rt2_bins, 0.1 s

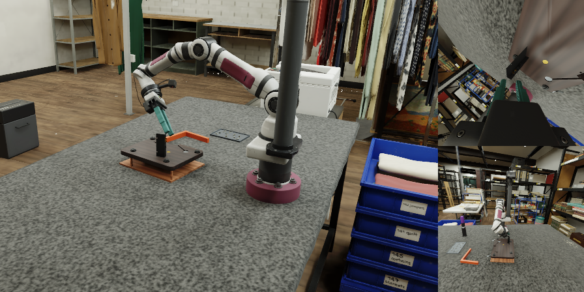R 366 24 145, -66 41 -63, 0 -84 -54, 22. Camera -286 1144 587, 36 -86 -36, -92 -40 4

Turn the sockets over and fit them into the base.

0 128 131 128 98 130 135 186
